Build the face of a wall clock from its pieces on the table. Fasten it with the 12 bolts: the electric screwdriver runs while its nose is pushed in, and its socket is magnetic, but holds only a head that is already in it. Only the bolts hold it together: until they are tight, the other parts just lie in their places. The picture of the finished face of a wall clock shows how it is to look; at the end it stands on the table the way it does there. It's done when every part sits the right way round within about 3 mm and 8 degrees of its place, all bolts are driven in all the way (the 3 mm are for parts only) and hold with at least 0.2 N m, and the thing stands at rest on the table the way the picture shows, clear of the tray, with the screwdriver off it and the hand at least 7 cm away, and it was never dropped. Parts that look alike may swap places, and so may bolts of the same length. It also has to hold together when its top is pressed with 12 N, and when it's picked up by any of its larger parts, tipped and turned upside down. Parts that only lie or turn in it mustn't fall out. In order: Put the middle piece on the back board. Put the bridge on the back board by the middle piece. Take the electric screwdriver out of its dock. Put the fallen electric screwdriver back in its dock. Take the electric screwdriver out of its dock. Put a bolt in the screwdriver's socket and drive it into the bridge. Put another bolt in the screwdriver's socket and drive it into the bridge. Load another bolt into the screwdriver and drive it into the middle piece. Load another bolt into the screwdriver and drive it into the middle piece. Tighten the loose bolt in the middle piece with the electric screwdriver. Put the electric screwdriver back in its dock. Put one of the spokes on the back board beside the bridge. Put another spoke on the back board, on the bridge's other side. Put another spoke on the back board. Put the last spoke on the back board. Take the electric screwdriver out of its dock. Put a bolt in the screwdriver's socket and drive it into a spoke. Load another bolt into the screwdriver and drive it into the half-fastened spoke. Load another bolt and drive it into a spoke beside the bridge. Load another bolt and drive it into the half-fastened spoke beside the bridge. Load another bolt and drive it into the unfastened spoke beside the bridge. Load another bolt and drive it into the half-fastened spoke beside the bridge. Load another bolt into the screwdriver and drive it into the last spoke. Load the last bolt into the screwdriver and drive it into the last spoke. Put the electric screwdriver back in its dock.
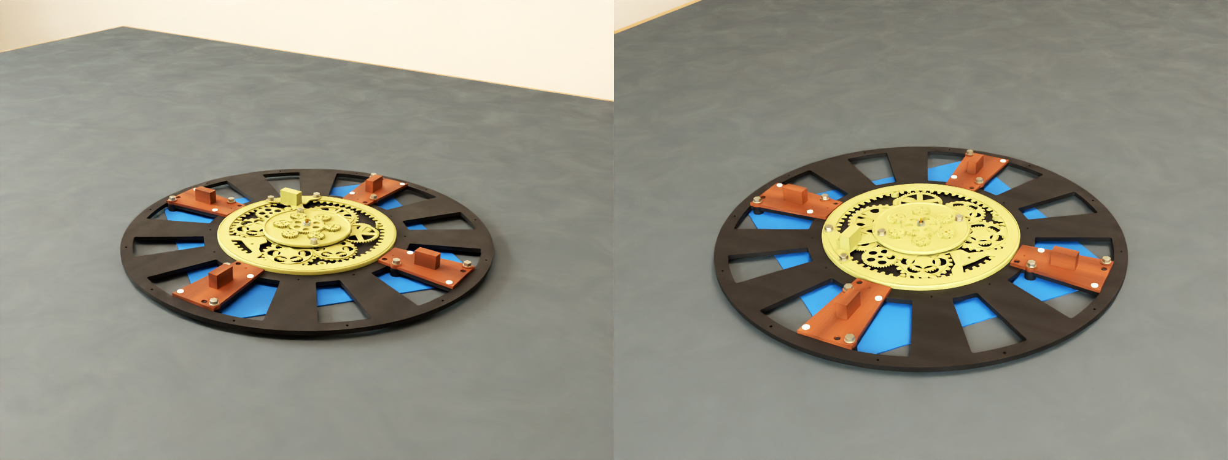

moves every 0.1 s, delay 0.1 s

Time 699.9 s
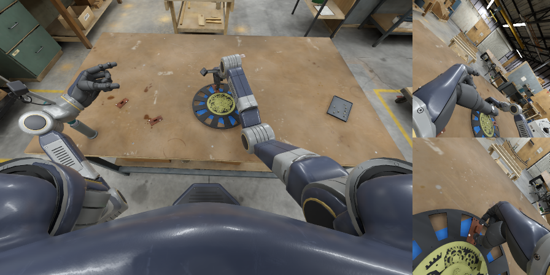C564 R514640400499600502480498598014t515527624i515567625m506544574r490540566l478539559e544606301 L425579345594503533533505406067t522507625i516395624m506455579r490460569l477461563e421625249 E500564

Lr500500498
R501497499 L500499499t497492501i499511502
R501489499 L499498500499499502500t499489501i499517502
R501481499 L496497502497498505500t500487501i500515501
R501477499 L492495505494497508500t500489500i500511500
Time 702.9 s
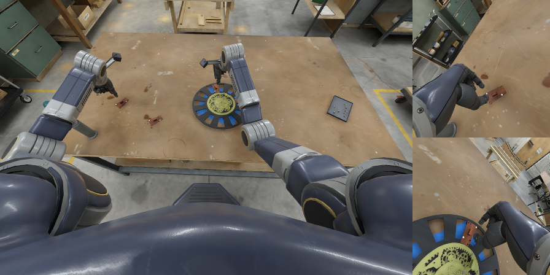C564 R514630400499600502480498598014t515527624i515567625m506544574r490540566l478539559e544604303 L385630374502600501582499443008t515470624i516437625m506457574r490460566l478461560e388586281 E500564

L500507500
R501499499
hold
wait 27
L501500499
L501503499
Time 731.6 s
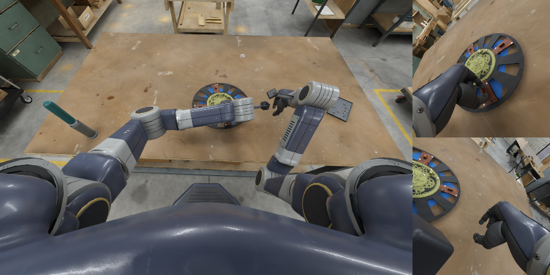C564 R575622344500600500518500598014t515527624i515567625m506544574r490540566l478539559e557627269 L526638345499600500521500402006t515468624i516441625m507455563r489457556l478458551e454595310 E500564

hold
hold
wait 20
Lt503486495
hold
L499500499t502487496
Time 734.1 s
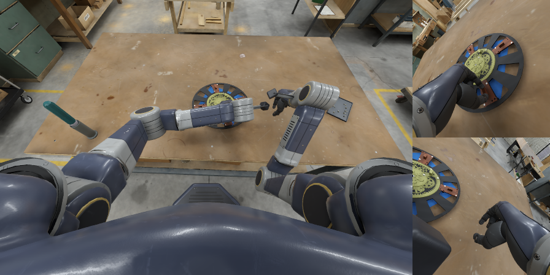C564 R575622344500600500518500598014t515527624i515567625m506544574r490540566l478539559e557627269 L526639345500600500521500402005t516468624i516440625m507455563r489457556l478458551e453595310 E500564

L499501499501499500500
L498503500
L498504501501499500500e500498501
L499504501500499500500t500487496
L499504500500499500500
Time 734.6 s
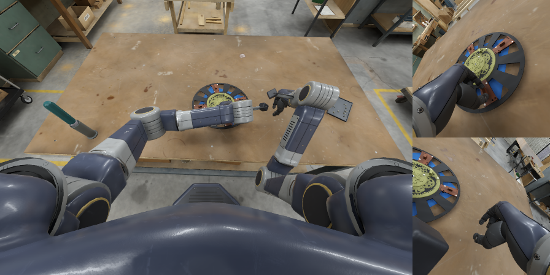C564 R575622344500600500518500598014t515527624i515567625m506544574r490540566l478539559e557627269 L525640346499600501522501402005t516468624i516440625m507455563r489457556l478458551e453595310 E500564

hold
L499501499t501487496
hold
hold
hold
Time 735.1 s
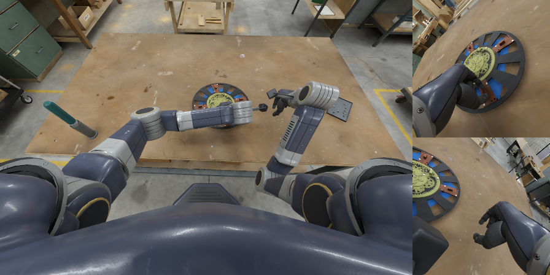C564 R575623344500600500518500598014t515527624i515567625m506544574r490540566l478539559e557627269 L525641346499600501523501403006t515468624i516440625m507455563r489457556l478458551e454596310 E500564

hold
hold
hold
hold
hold
Li502512496
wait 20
Lt501488497i502511497
L500499499t501495499i501505499
L500498499t500501500i500499500
Lt500502500i499498500
L499498499t500503500i499497500
L499497499t500503500i499497500
L499497499t500503500i500495500m500500502r500501502l500501501
L500497499m500501506r501502506l500502504
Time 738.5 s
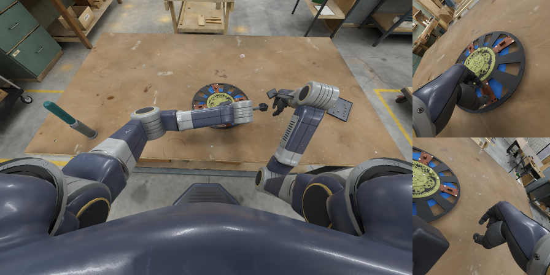C564 R575623344500600500518500598014t515527624i515567625m506544574r490540566l478539559e557627269 L525641346499600501523501403012t515472624i515436626m507455563r489457556l479458551e454595310 E500564

L500496499r501502508l500501506
Lm499500506l500501505
Lm499501505r500501504l500501504
L499499499l500501503
Lm500501503r500500502
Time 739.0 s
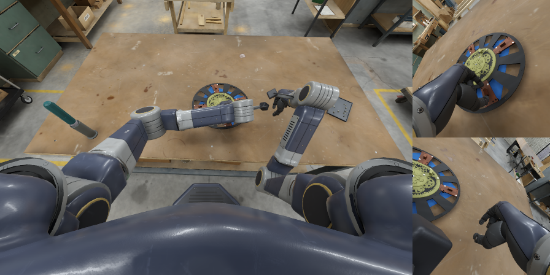C564 R575623344500600500518500598014t515527624i515567625m506544574r490540566l478539559e557627269 L525640345499600501523501403014t515473624i515433626m506456571r490460564l478460557e454595310 E500564

hold
hold
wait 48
L499494499
L499485499
L499479499
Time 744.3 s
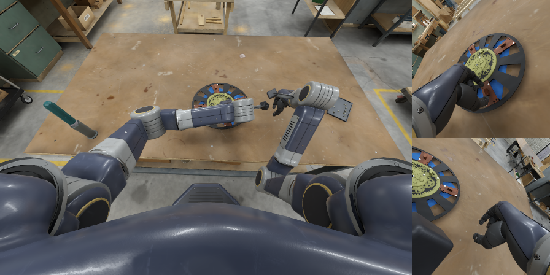C564 R575623344500600500518500598014t515527624i515567625m506544574r490540566l478539559e557627269 L525637345499600501523501403014t515473624i515433626m506457574r490460566l478461559e454594311 E500564

L499478499
L499483499
hold
hold
hold
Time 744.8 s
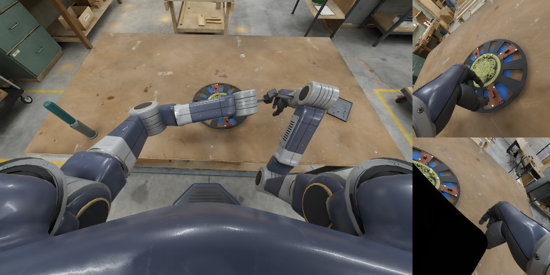C564 R575623344500600500518500598014t515527624i515567625m506544574r490540566l478539559e557627269 L525630345499600501523501403014t515473624i515433626m506457574r490460566l478461559e454592312 E500564

hold
Lt503499500i500500499
Lt522492499i501497497m500498506r500500502l500500501
Lt544471488i504492490m499489520r499497512l499499507
Lt547453472i506489484m498476529r498485527l496493517
Lt525443459i505490484m499464527r497468533l492483525
Lt505458467i504493491r498468524l494475521
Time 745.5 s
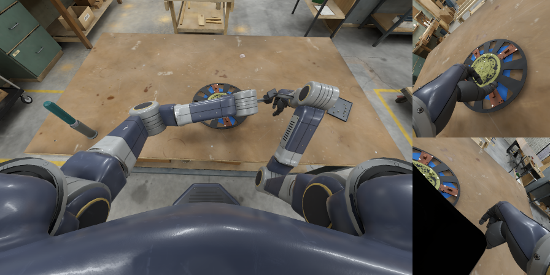C564 R575623344500600500518500598014t515527624i515567625m506544574r490540566l478539559e557627269 L525630345499600501523501403000t560447613i519427615m505446595r489456581l475460568e454592312 E500564

Lt497479482i502496496m500485506r499479511l493482512
Lt496493495m500494502r499490503l495489505
Lt497498499l497494502
L500499499t498499499l499496501
Lt499499499 B496504500
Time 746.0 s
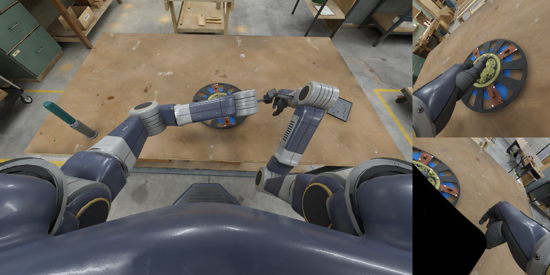C564 R575623344500600500518500598014t515527624i515567625m506544574r490540566l478539559e557627269 L525630345499600501523501403000t565405581i523419605m504417611r487422606l469433591e454592312 E500564

B488513500
B479524500
B471533500
B464539500
B460543499
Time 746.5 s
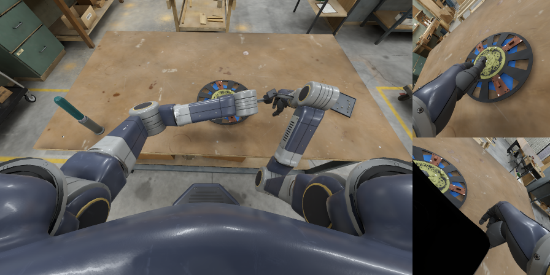C564 R574623344500600500518500598014t515527624i515567625m506544574r490540566l478539559e556627268 L525630345499600500523501403000t564404580i523419605m504416611r486422606l469431591e453592311 E500564

B460545499
B462543500
B465538500
B471531500
B480523500
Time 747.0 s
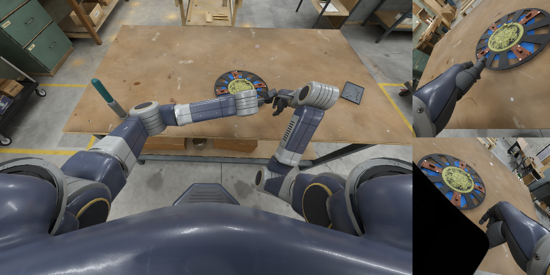C564 R576622345500600500518500598014t515527624i515567625m506544574r490540566l478539559e558627269 L526630346499600501523501403000t564404580i523419605m504416611r486422606l469431591e455592313 E500564

B490512500
hold
hold
hold
hold
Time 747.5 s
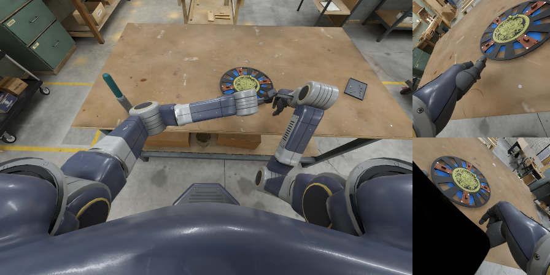C564 R575623345500600500518500598014t515527624i515567625m506544574r490540566l478539559e557627269 L525630346499600500523501403000t564404580i523419605m504416611r486422606l469431591e454592312 E500564

hold
hold
hold
hold
hold
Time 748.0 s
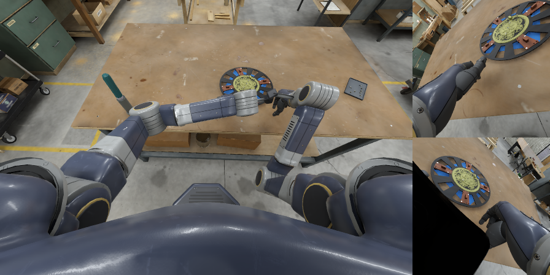C564 R575623344500600500518500598014t515527624i515567625m506544574r490540566l478539559e557627269 L525630345499600501523501403000t564404580i523419605m504416611r486422606l469431591e455592312 E500564

hold
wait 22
L498496500
L496490501501500499500
L492480503501500498500
L487468506501500496500
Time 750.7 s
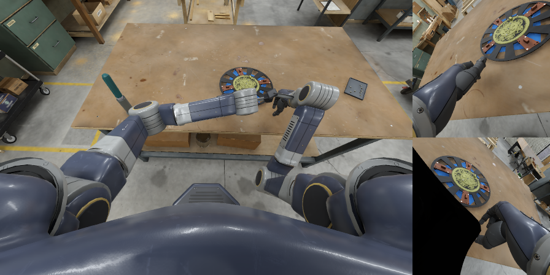C564 R575623344500600500518500598014t515527624i515567625m506544574r490540566l478539559e557627269 L525628346500600501523501403000t564404580i523419605m504416611r486422606l469431591e454591312 E500564

L483459508502500495500
L481455508502500495500e483484508
L481454508502500495500
L481453509502499495500
L482453510502499495500e487481507
